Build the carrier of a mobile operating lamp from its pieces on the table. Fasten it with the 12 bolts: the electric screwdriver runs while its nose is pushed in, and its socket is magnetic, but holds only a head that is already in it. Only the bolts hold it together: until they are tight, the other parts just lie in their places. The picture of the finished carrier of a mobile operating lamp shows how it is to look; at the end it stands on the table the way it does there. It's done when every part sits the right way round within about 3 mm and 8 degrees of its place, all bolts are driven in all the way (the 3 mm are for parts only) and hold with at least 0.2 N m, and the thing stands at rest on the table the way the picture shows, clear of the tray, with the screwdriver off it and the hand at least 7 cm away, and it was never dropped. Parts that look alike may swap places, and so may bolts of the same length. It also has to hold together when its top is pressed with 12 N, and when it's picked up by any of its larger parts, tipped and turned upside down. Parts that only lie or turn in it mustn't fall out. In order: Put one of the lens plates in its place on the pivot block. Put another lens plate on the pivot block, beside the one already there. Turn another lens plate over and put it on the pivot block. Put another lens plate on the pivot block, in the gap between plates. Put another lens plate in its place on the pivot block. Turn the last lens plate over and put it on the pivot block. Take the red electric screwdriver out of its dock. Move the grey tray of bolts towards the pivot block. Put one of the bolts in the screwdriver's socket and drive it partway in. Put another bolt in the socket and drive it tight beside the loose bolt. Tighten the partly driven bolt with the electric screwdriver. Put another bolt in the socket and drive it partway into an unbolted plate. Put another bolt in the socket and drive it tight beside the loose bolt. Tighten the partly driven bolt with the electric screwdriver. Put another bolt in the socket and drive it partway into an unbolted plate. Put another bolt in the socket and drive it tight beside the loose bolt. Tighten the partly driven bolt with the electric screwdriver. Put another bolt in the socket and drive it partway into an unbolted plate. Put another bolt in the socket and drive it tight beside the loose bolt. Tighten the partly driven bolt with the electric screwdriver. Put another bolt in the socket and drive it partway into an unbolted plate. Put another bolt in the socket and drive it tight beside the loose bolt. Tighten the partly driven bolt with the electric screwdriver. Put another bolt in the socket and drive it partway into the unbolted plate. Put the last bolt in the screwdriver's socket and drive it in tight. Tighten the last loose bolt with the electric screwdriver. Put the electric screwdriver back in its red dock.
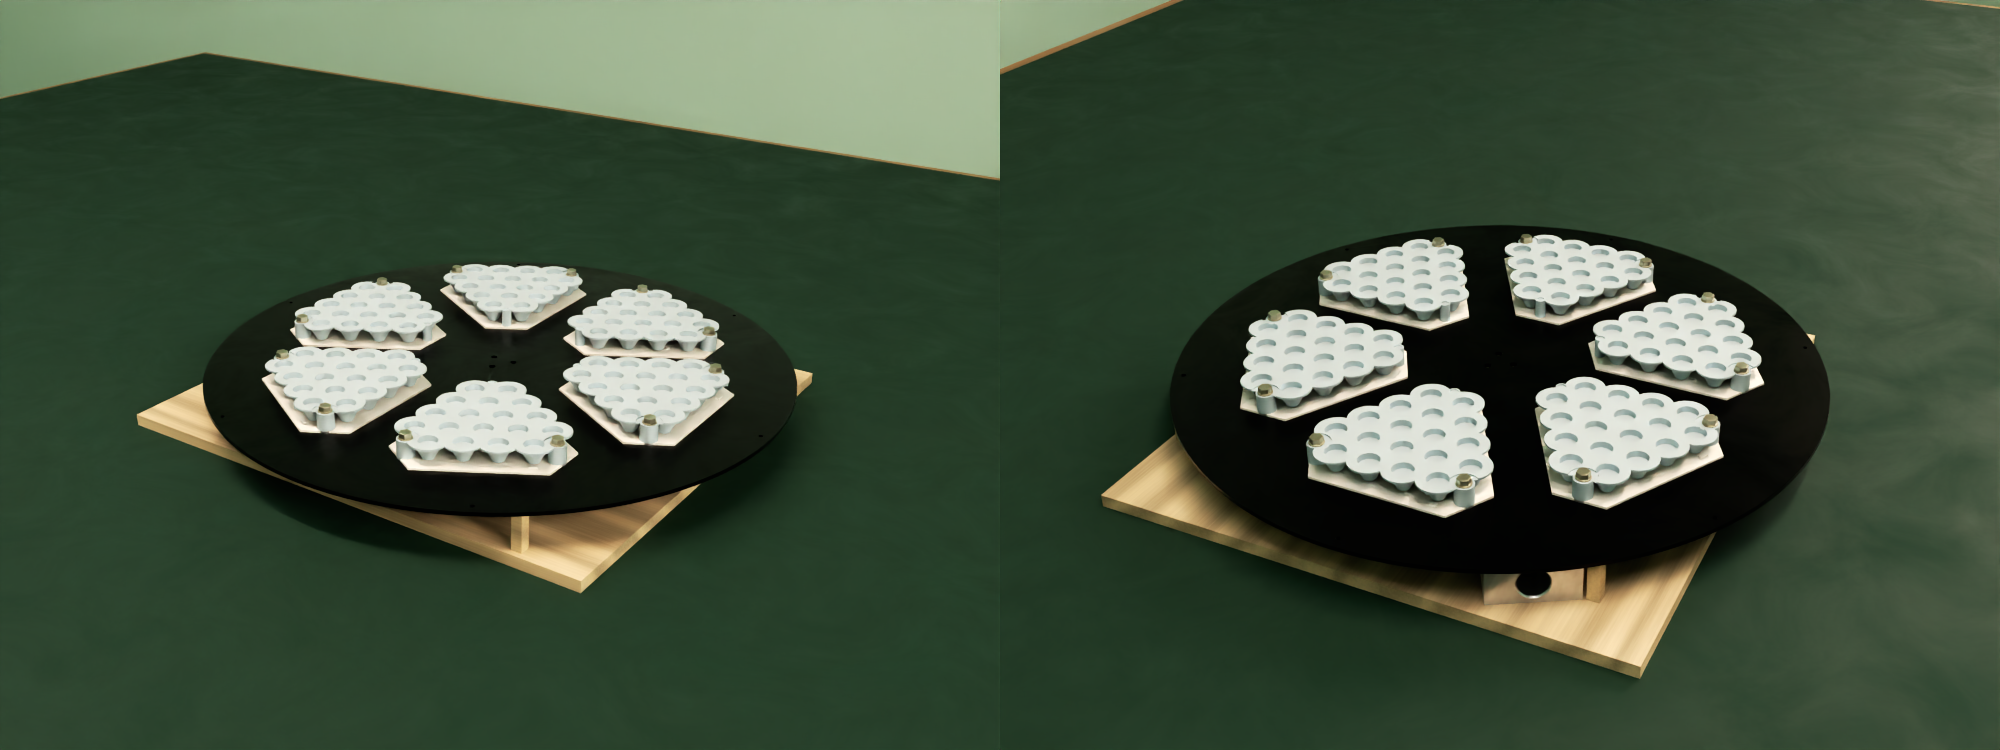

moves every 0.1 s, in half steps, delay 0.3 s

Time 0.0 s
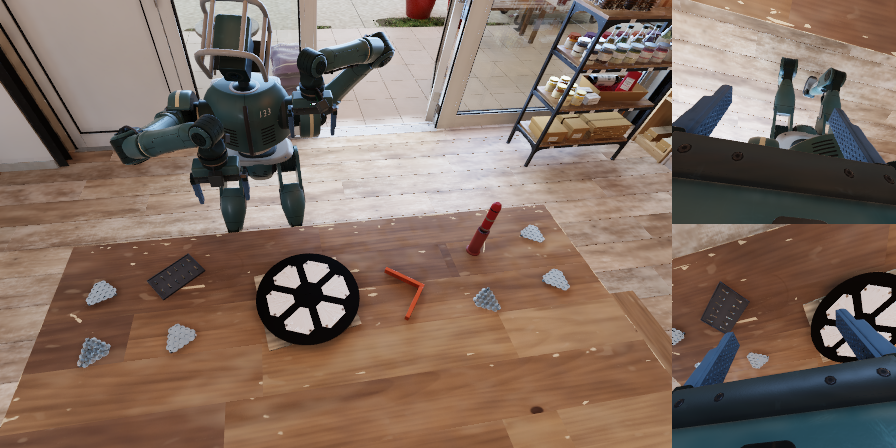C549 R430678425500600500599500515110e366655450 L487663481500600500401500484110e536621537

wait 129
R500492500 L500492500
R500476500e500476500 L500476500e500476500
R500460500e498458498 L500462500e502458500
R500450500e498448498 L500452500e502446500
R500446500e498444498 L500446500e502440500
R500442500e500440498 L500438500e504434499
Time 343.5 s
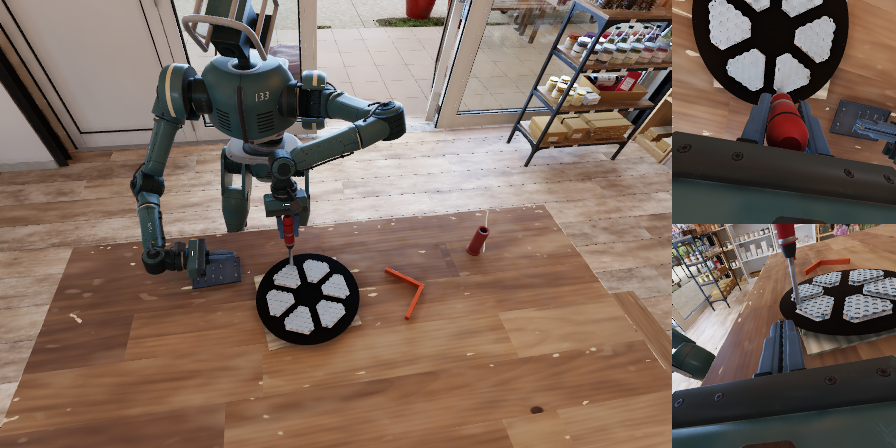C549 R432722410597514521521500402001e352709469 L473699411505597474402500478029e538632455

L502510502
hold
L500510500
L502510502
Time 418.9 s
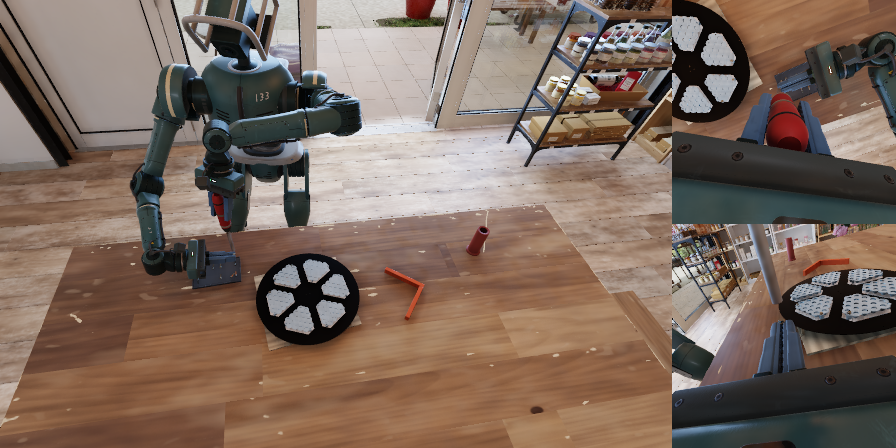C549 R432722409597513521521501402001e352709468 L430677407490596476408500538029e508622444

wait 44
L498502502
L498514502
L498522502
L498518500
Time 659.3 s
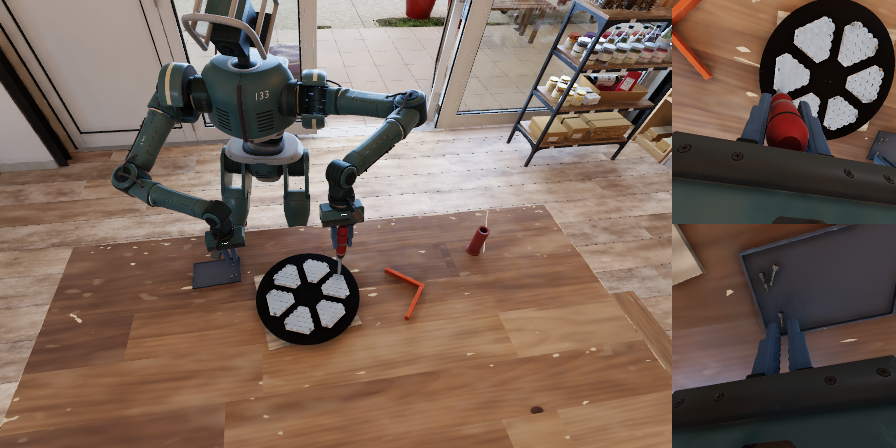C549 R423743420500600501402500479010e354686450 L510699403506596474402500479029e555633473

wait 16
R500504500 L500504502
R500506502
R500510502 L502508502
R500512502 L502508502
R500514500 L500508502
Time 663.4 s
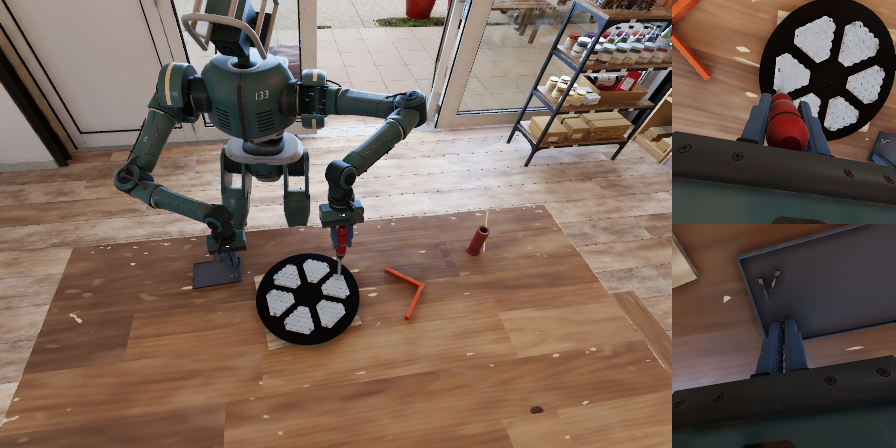C549 R423747420500600501402500479004e355687451 L510700403506596474402500478029e556634473

hold
hold
hold
hold
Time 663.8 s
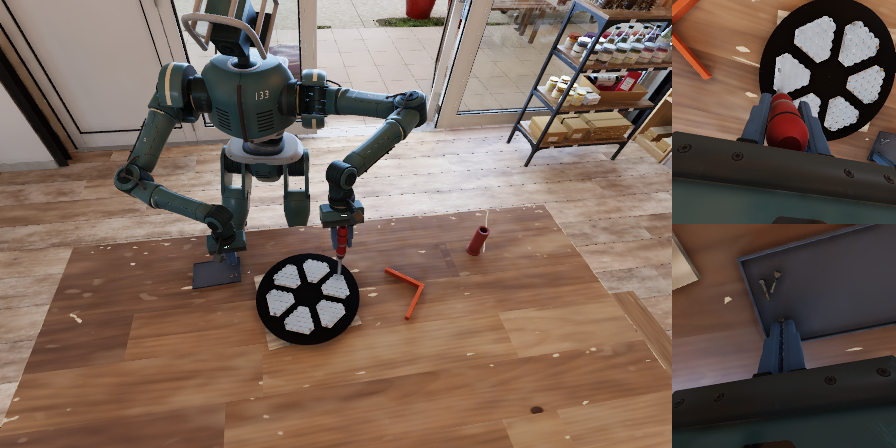C549 R423747420500600500402500479001e355687451 L510700403506596474402500479029e556634473

hold
L500508502
hold
hold
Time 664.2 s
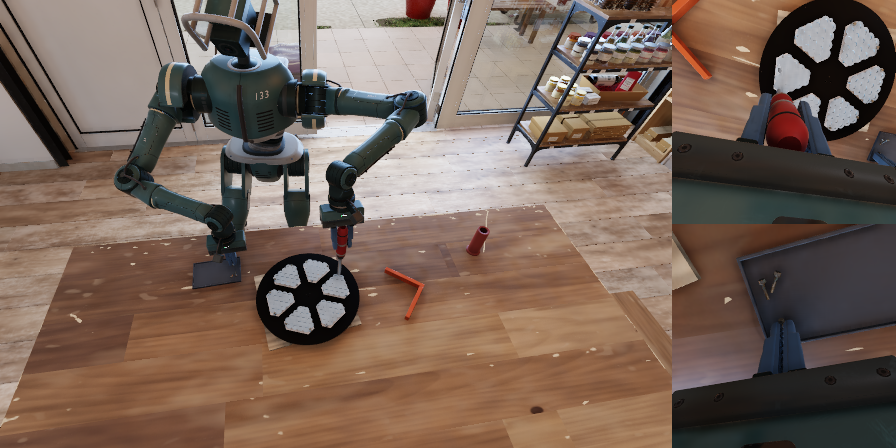C549 R423747420500600500402500479001e355687451 L510700403506596474402500479029e556634473

hold
hold
hold
hold
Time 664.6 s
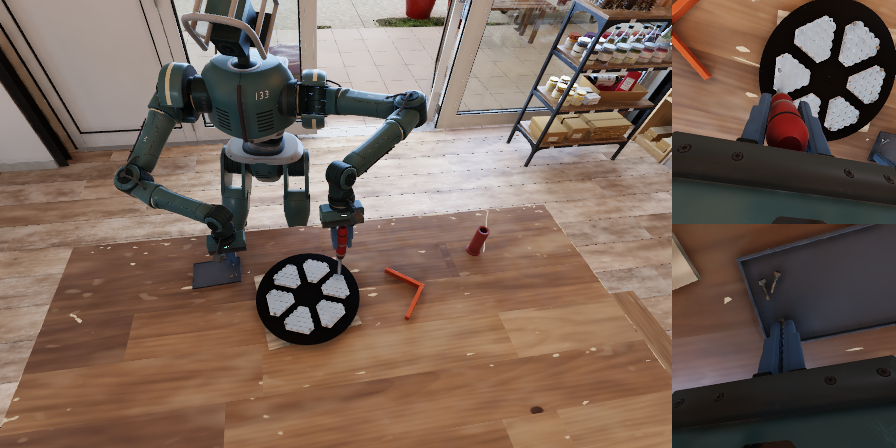C549 R423747420500600500402500479001e355687451 L510700403506596474402500479029e556634473

hold
hold
hold
hold
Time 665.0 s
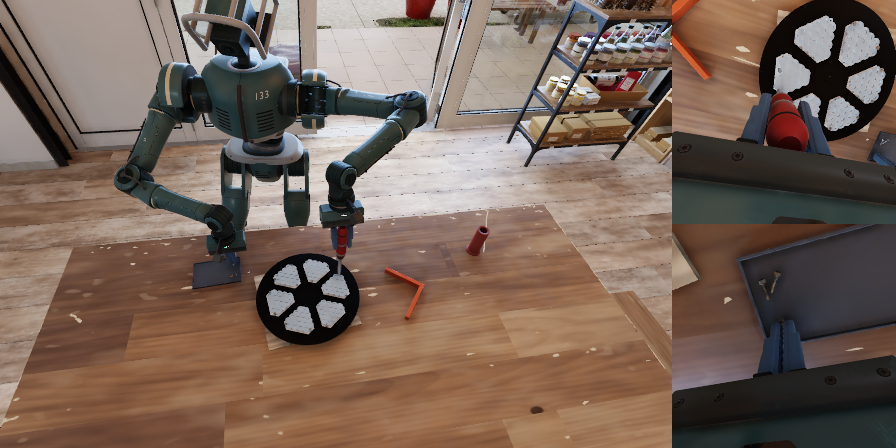C549 R423747420500600500402500479001e355687451 L510700403506596474402500479029e556634473

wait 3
L500504500
L500500500
L502498500502494500500
L502500500502490500500
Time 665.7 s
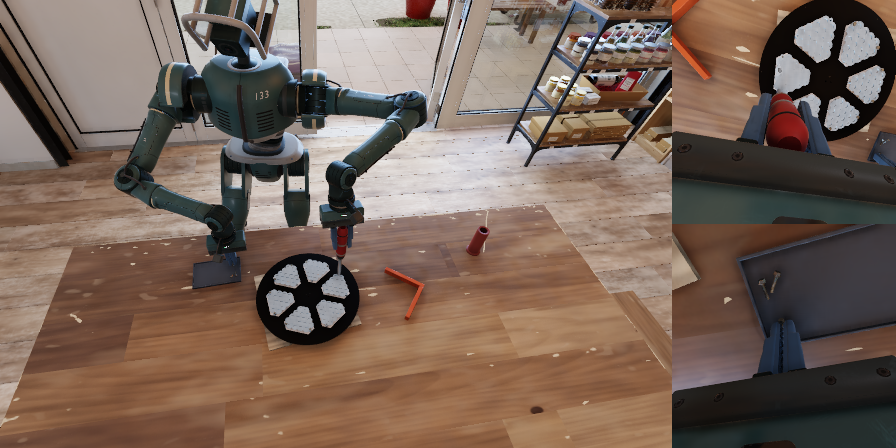C549 R423747420500600500402500479001e355687451 L510700403506596474402500479029e556634473

L500496500500492500500
L498494500
L498490500
L500486500
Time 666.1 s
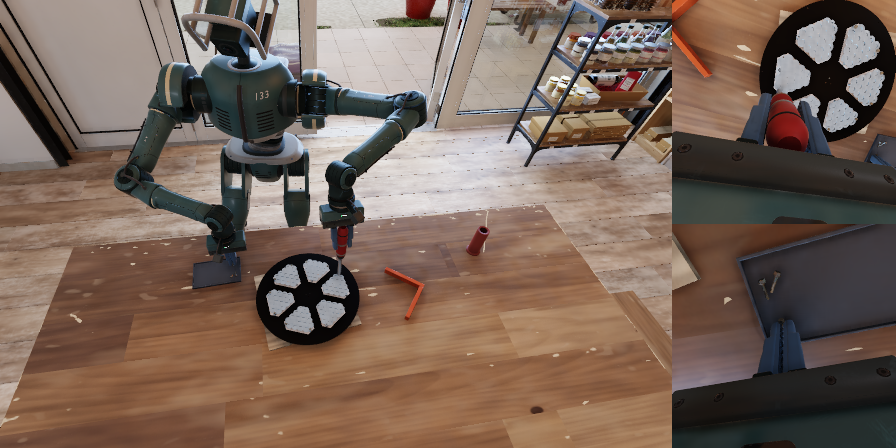C549 R423747420500600501402500479001e355687451 L510700403506596474403500476029e555634473

L500488500
hold
hold
hold
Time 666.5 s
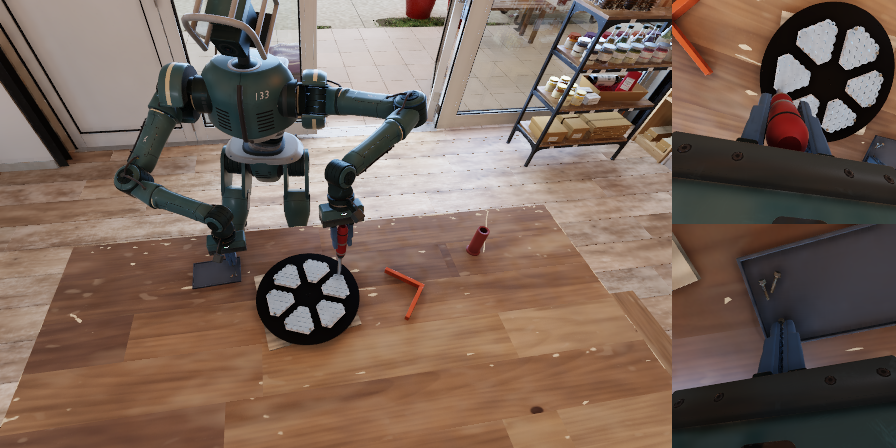C549 R423747419500600501402500479001e355687451 L510698403507596474404500474029e555633473

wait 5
L500496500
R500496500 L500492500
R500488500 L498484502
R500476498500498498500 L491474504502502500500
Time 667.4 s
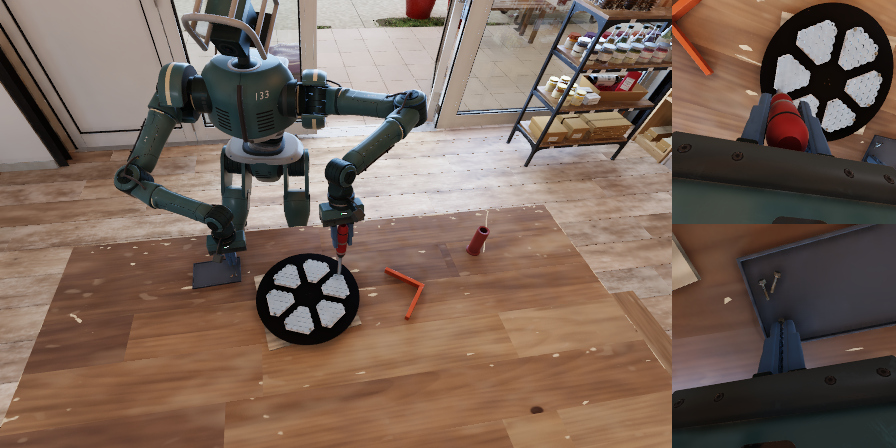C549 R423747419500600500402500479001e355687451 L510698403507596474404500474029e555633473

R499468496501496496500 L480466502502504500500
R502466498501488487500 L457468499500510500500
R506468499502478479500 L434472499500514500500
R509476494502468471500 L415472503500520500500e462472467
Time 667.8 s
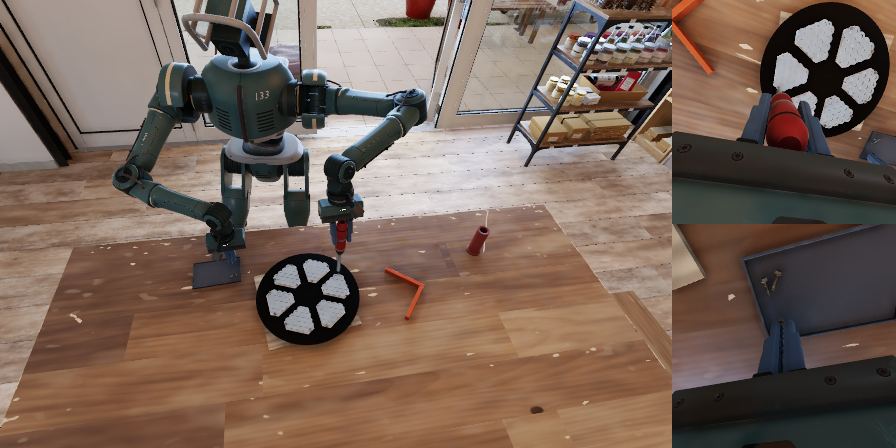C549 R423743419501600501402501478001e355686450 L509694403507597475403500475029e555632473

R511484492502460461500 L406470507500524500500
R511488492499454455500 L404472508500524500500
R511486492495454454500 L401476506502524502500
R511488492490456453500 L399480505502524502500e442474459
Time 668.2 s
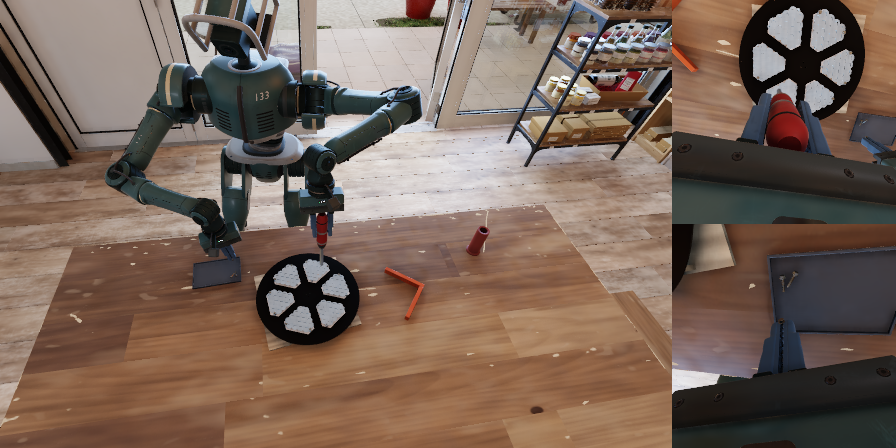C549 R425737418515599503408515464001e349685451 L496689404504597475401500484029e549628468

R510488490488458451500 L398478503500524500500
R508486490484460452500 L396474503498524500500
R509484492482464453500 L397476507498524502500
R511484492478466452500 L400476509498524502500e432480469
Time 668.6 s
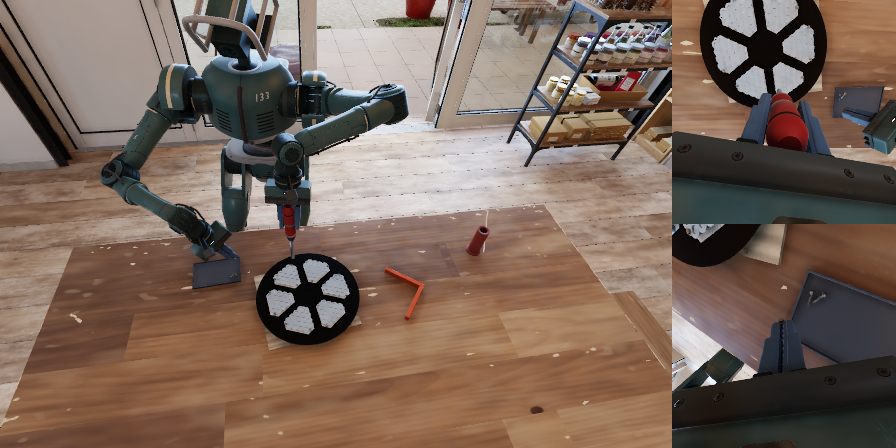C549 R427734417545589509435540435001e342689457 L474684405499597476400500503029e538622459

R508482490475466450500 L402476508498524500500
R508482488473470448500 L407478505498522500500
R508482490469472447500 L417486503498520500500
R508482490466476446500 L435496501498516500500
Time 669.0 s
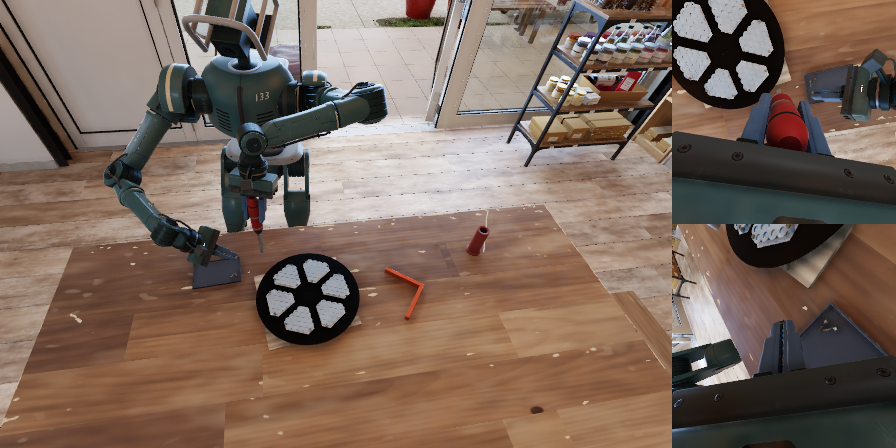C549 R429731414571569515473546416001e339694462 L452678407494597475402500521029e523618452

R506482491467480448500 L453504502498512500500
R505484493468486454500 L473508499
R505484493473490459500 L489508498500502502500
R503488495479494470500
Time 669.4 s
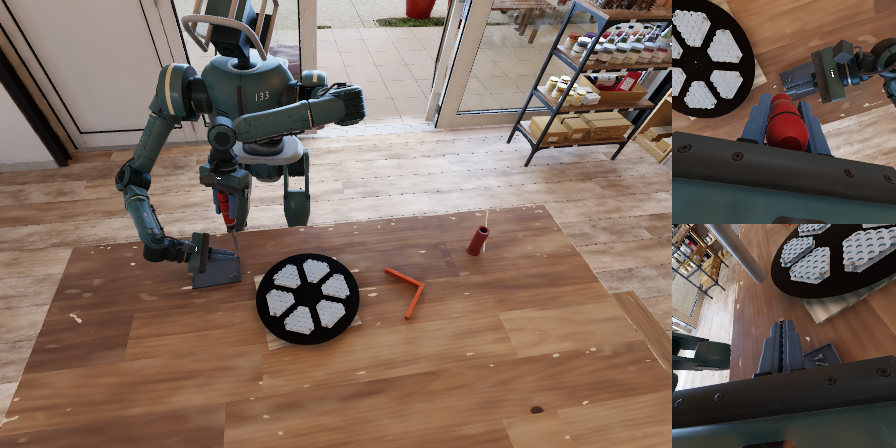C549 R431726412591537519510525404001e343702467 L432676408491596475407500536029e510617447

R502494498486496482500 L500500500
R502498498494498491500
hold
R500500500
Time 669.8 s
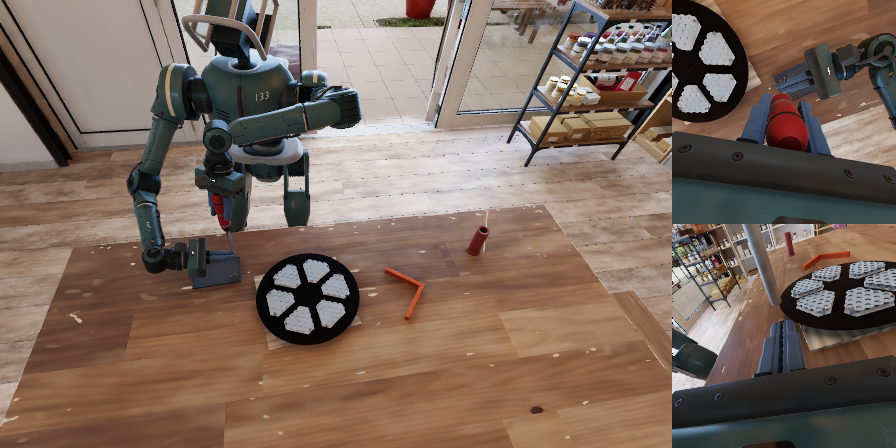C549 R432723410597516520520504402001e349707468 L430677408489596475408500538029e507618446

hold
hold
hold
hold
hold
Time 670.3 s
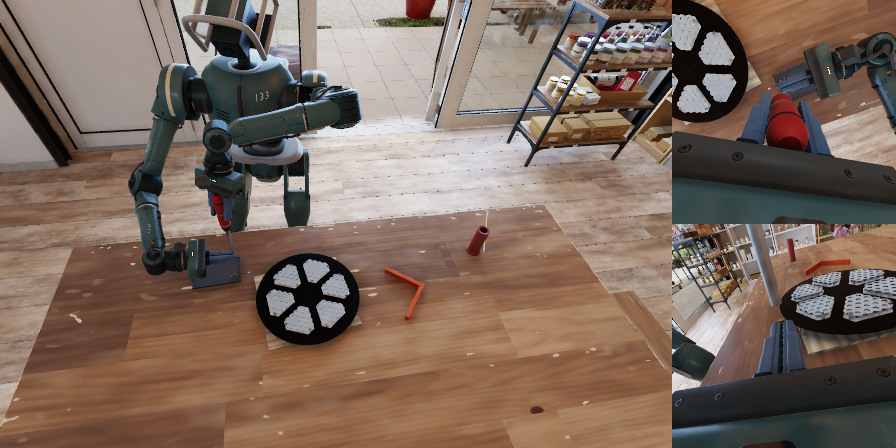C549 R432723410597513521521501402001e350708468 L430677408489596475408500538029e507618446

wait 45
L500500500
L500510502
L498522502e495502497
L500520500502500498500
L500514500
L500510500500500500500
L500506500500496500500
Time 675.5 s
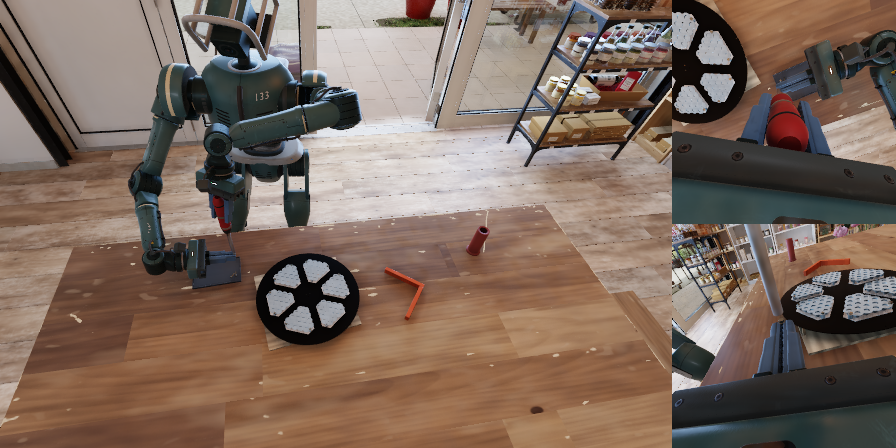C549 R432723410597513521521501402001e350708468 L430681408490596476408500538029e507618445

L502502500500472500500
R500496500 L504502501500448500500
L504500501500438500500
L504500501500436500500
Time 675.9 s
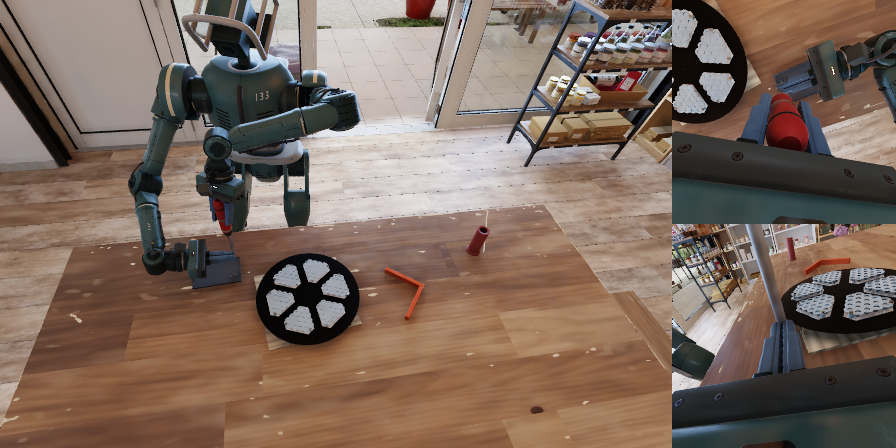C549 R432723410597513521521501402001e350708468 L430683408491597476406500534029e506619445

L504502501500436500500e466482505
L504502501500436500500
L502500502500436500500
L503500504500436500500
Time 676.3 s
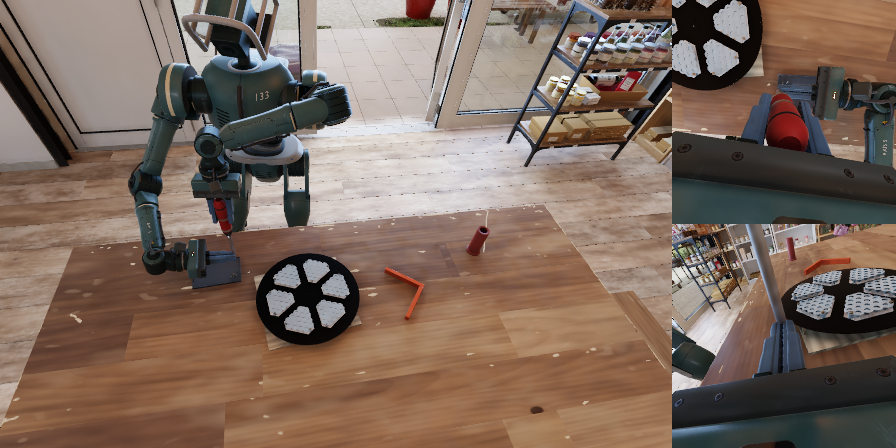C549 R432723410597513521521501402001e350708468 L431683408503596474401500488029e500616445

L503502504500436502500
L503502504500442502500e472496504
L500502502500464500500
hold
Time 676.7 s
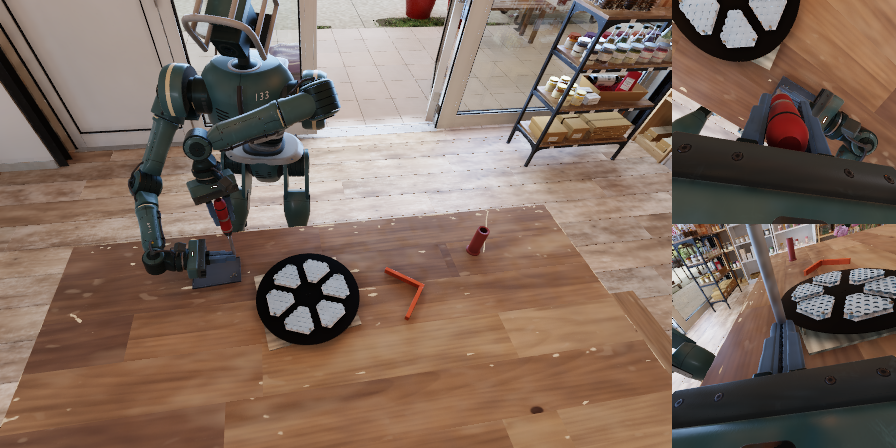C549 R432723410597513521521501402001e350708468 L432683408514596477415500448029e493613446

hold
L500500500500500502500
hold
hold
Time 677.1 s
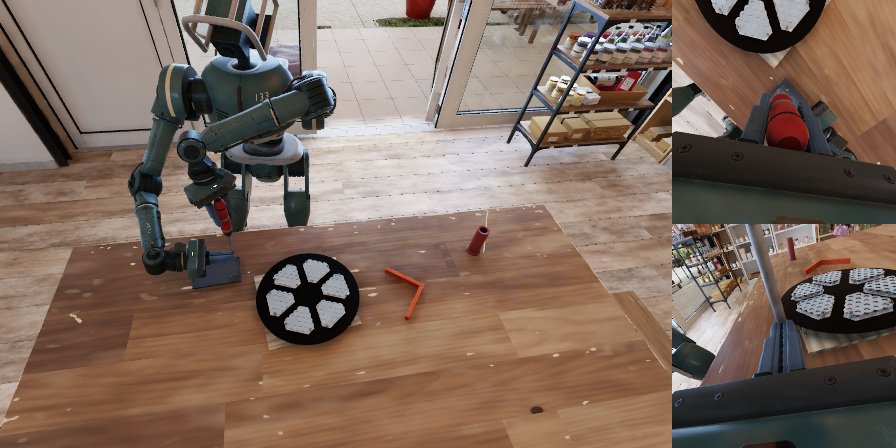C549 R432723410597513521521501402001e350708468 L432683409520596482433500426029e489613447

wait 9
R502500500500500500514
R502500500500500500506
R500498500
hold
R500498500
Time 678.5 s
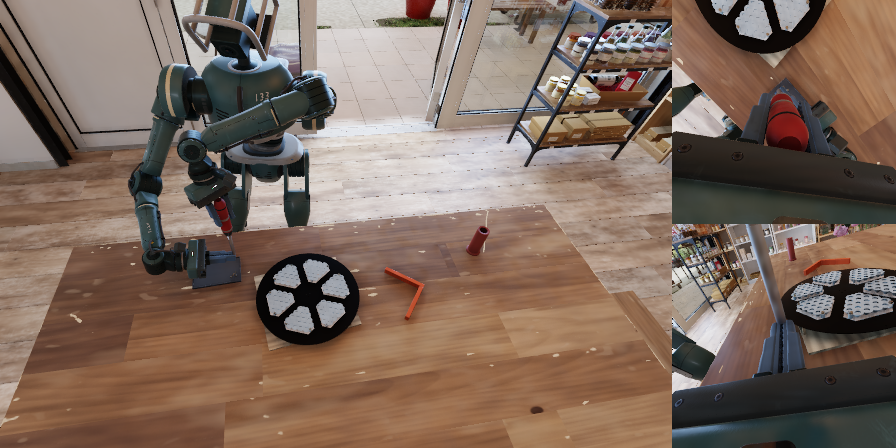C549 R432723410597513521521501402005e350708468 L432683409520596482433500426029e489613447

hold
L500500500
hold
L500498500
R496498499 L500494500
R491498498500500500495 L502488502
R487500497506502507500 L508480500
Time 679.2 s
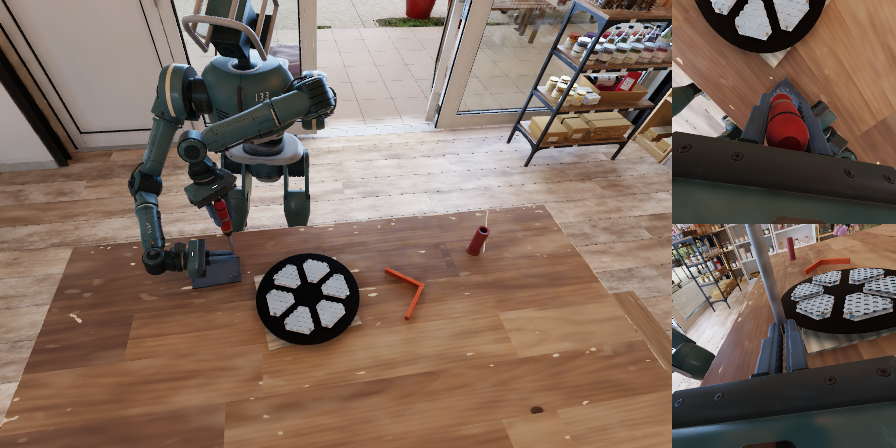C549 R432723410597513521521501402005e350708468 L432683409520596482433500426029e489613447

R485504497513504516500 L514474497502502500500
R485510497524506526500 L531476493502506498500
R492512500532510534500 L545484491500510500500
R498514500535514542500 L564496485500514500500
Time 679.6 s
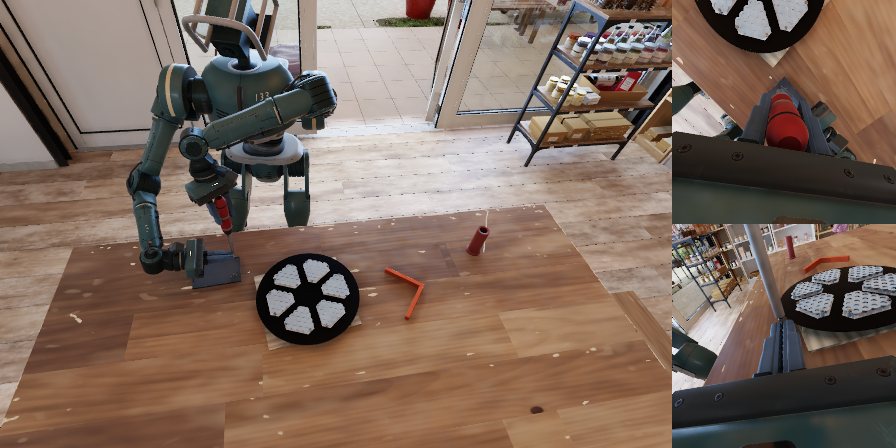C549 R430722410597514521521502402001e349707468 L432681409518597482432499426029e490612447

R500514502538516543500 L577506478500516500500
R500514500538520545500 L587514478502518500500e578508510
R498514500538526547500 L592514481502518500500
R498514500538530547500 L588512482500518500500
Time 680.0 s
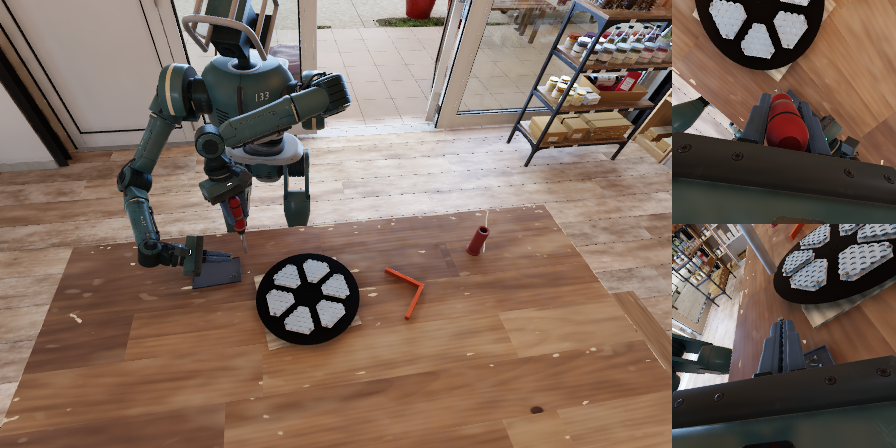C549 R428725409592533519510528405001e344703466 L442678406518597481427500431029e499611448

R496514499536532546500 L584510480500518500500
R496514499534536546500e502472479 L587508478500520500500e568516525
R496514499532540544500 L591506477500520500500
R498512500528542545500 L591508477500518500500
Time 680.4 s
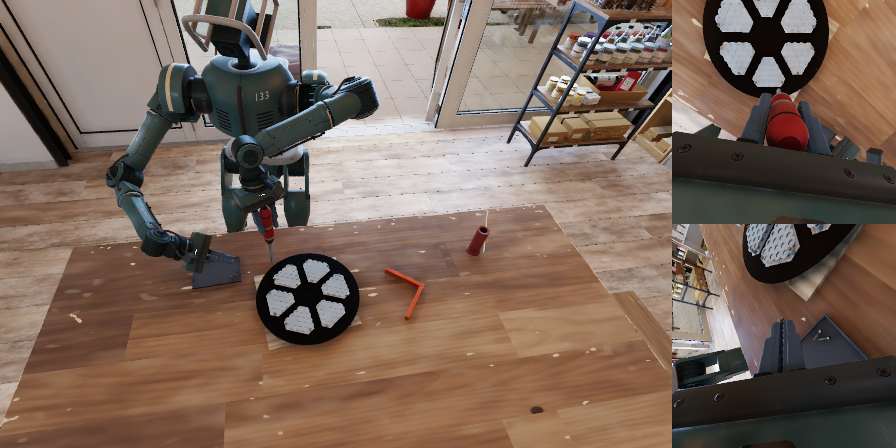C549 R428729409578560516474555421001e341695462 L464681400515597479418500443029e517614451

R496512501525544544500 L587512478500518500500
R496512501521548543500 L589514475500518500500
R496512501519548543500 L591512475500518500500e547522529
R496512499515550542500 L589510477500518498500
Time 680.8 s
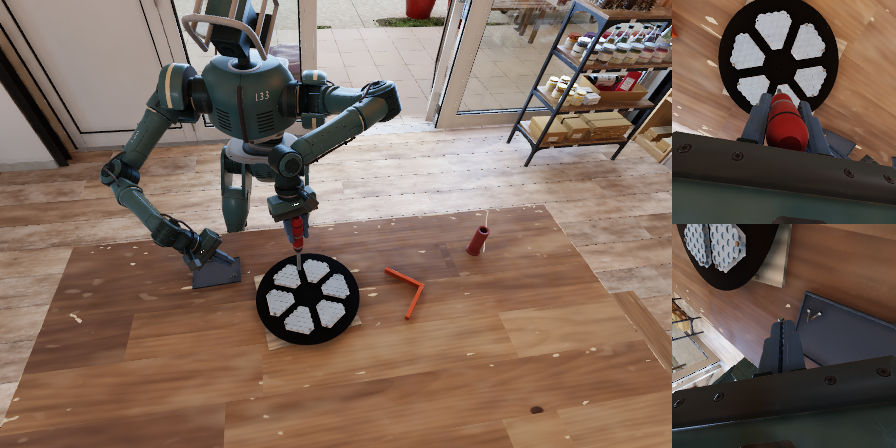C549 R427732409558580512435555448001e342689457 L483684395511597477410500456029e532619456

R496510499513552540500 L584510480498518498500
R496508499508552539500 L574518484498516498500
R496508499506552538500 L562522485498512500500
R494510499501548533500 L541524489500508500500
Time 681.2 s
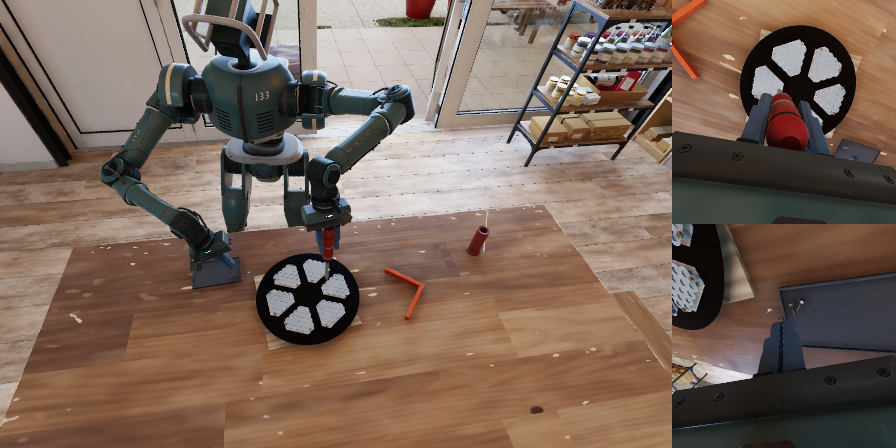C549 R426735409534594507407534485001e346683452 L503687389508597476405500469029e542624462

R494514499498542529500 L523526493500506500500
R496520499498532521500 L509522496
R498526498499522515500 L504516499
R498526500 L500506502
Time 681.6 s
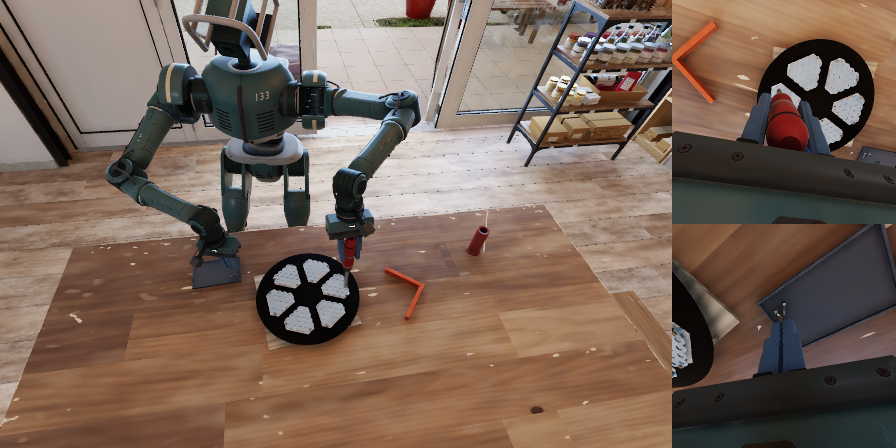C549 R425737409509600502403509521001e354680447 L515692386506597475403500478029e548630465

R500520502500504502500
R500510500
hold
R500500500
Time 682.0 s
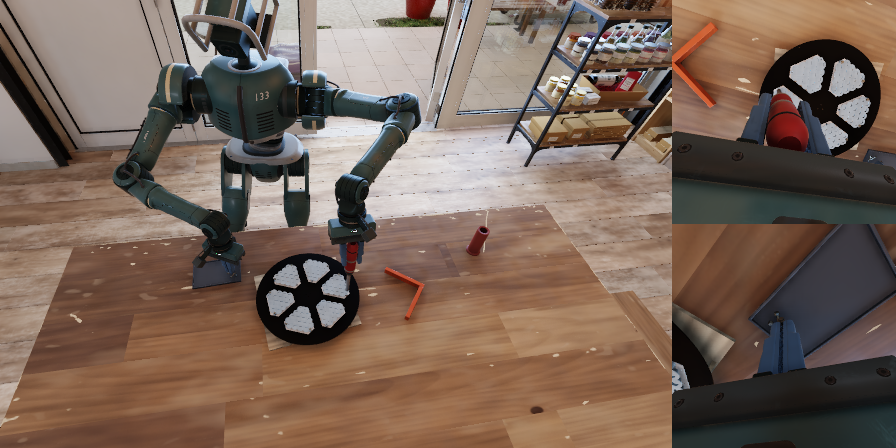C549 R424742409500600501406500534001e359681446 L516695386505597474402500478029e549632465

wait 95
R500496500 L492496502500502500500
R500490502 L482494504500504500500
R500484502500496498500 L467490507500506500500e489486494
R500480502501490494500 L451486510500510500500
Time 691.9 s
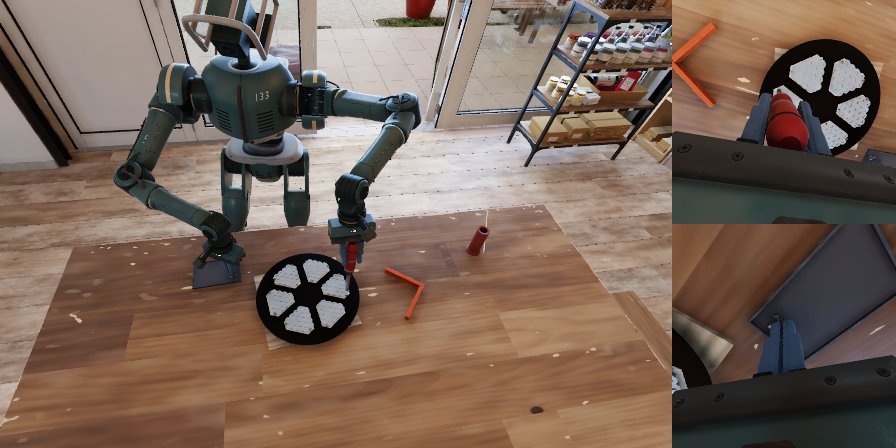C549 R424743409500600501406500535001e359681446 L515695386505597474402500478029e549632466

R502478502501478485500 L432480516502514500500
R506478501501466477500 L413478522502518500500
R506484501502458471500 L403476524500520500500
R509488502499450464500 L403474526500520500500e467474478
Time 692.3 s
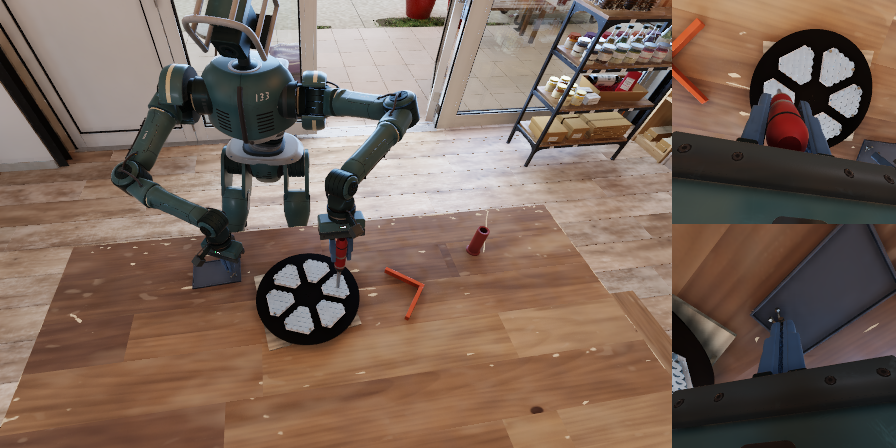C549 R424739409504600501405503530001e358680446 L507693388504597474401500485029e547629464

R511488502494446460500 L403474524500520500500
R509490502491448459500 L403474524500520500500
R509492502489448459500 L407478524502520502500
R506490501485450458500 L413480522500518502500e455478479
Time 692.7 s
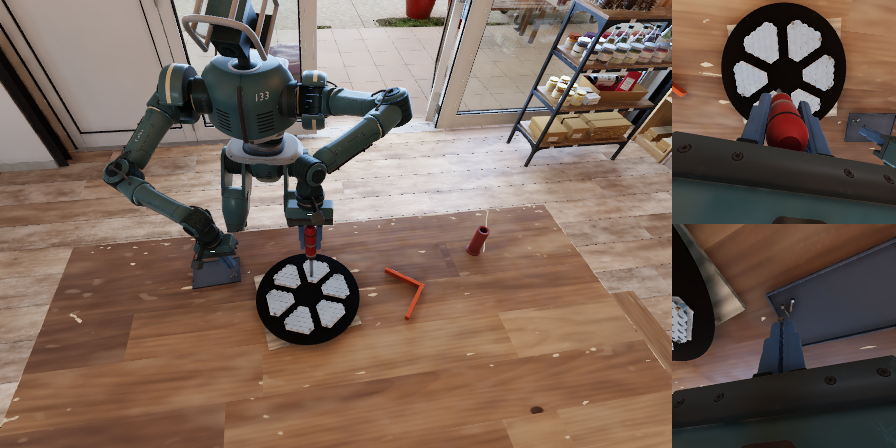C549 R426736409523597505403523501001e351681449 L489689393501597475400500498029e541625460

R506488501481452457500 L411478523500518500500
R506488501476454456500 L403472522500520500500
R506486501473456457500 L396472522500520500500
R506486501470458455500 L398476521498520500500
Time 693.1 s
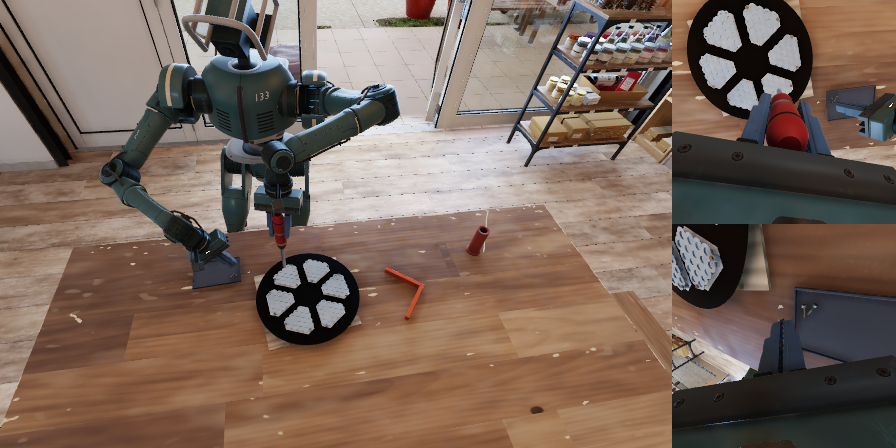C549 R428733410552585511425551458001e344685454 L466683399497597475401500514029e531620455

R506486501468462454500 L406480520498518502500e437484483
R506488501466464454500 L414484520498518502500
R506486501464468454500 L432490516498514500500
R506484501462470453500 L453498510500510500500
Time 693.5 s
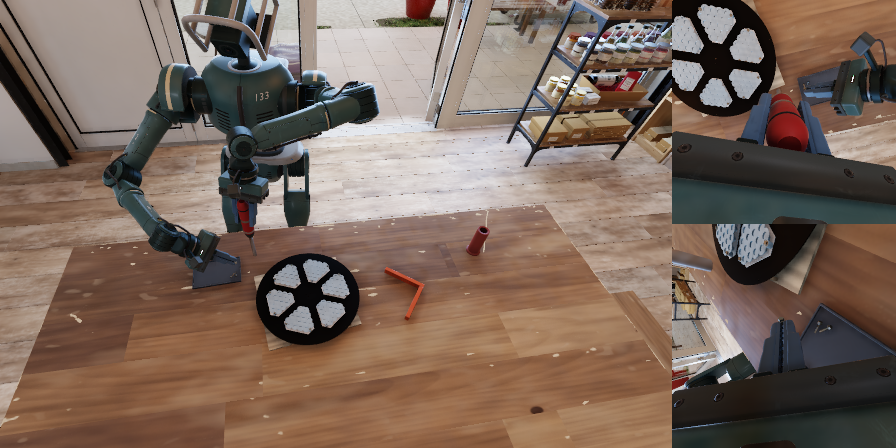C549 R430730410571569515458558430001e342692459 L446679404494597475404501527029e517617450

R506484499459474451500 L472502504
R504486499457478452500 L488506502500502500500
R504486501458484456500 L498504500
R502488502463488461500
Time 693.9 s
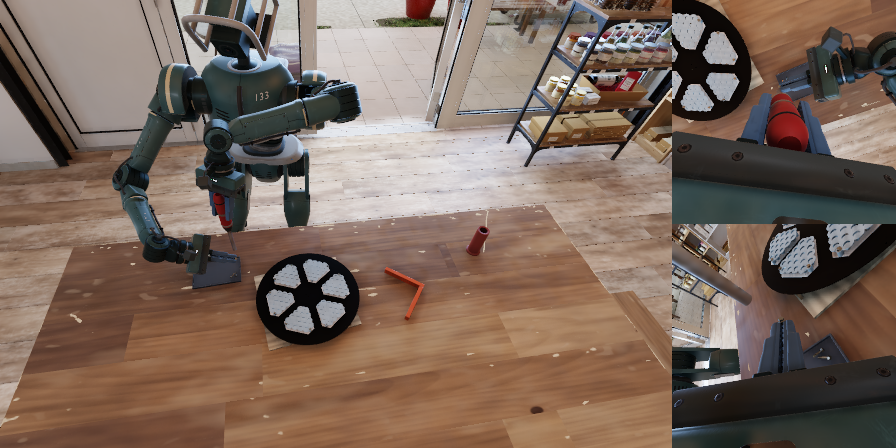C549 R431726410589542519500540408001e343699464 L430677408490597476407500538029e507615447

R502490500471490469500
R502492498481494479500
R500496500490498490500
hold
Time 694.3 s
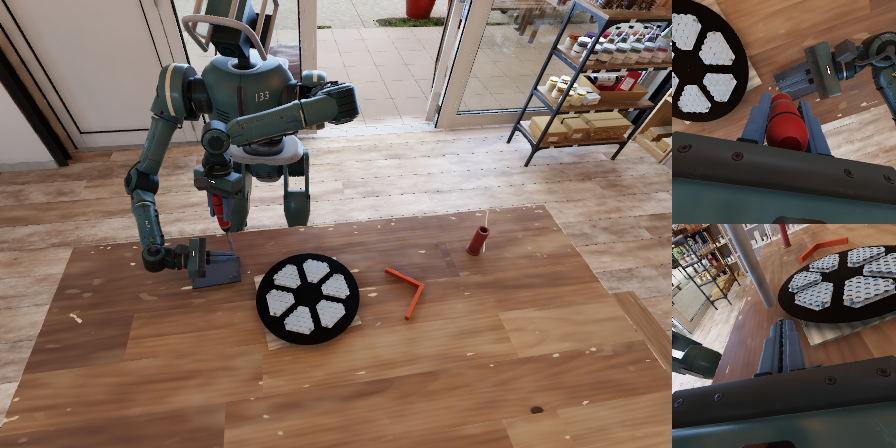C549 R432724410596519520519509402001e348706467 L430678408490597476407500538029e505616446

hold
hold
hold
hold
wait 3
